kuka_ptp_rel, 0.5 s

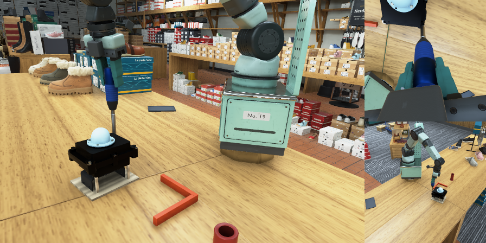R joints -25 35 16 97 -18 60 -27, 399 222 263, -5 -20 -98, 97 -24 0, 34. Camera 81 870 389, 17 -93 -32, -98 -19 4

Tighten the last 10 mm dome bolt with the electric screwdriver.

PTP_REL {A1 -0.13, A2 0.24, A3 -0.06, A4 0.21, A5 -0.10, A6 -0.43, A7 0.22}
GRIP(23.9)
